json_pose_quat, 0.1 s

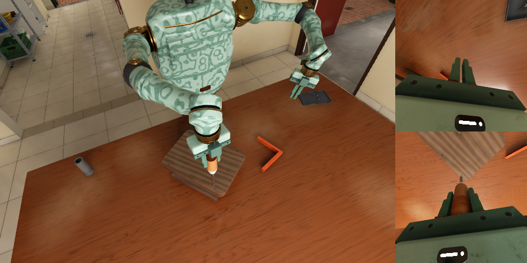R 643 -180 285, 0 0 -100, -6 100 0, 34. L 384 362 125, -4 -31 -95, 68 69 -25, 7. Base. Camera 988 -295 840, -64 17 -75, 37 92 -11
{"right": {"position": [0.643, -0.180, 0.285], "rotation": [0.000, 0.032, -1.000, 0.002], "gripper": 0.034}, "left": {"position": [0.384, 0.362, 0.125], "rotation": [0.039, 0.365, 0.918, -0.152], "gripper": 0.007}, "base": [0.000, 0.000, 0.000]}

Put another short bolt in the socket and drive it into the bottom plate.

{"right": {"position": [0.642, -0.179, 0.287], "gripper": 0.024}, "left": {"position": [0.378, 0.404, 0.110], "rotation": [0.049, 0.546, 0.830, -0.100], "gripper": 0.008}}
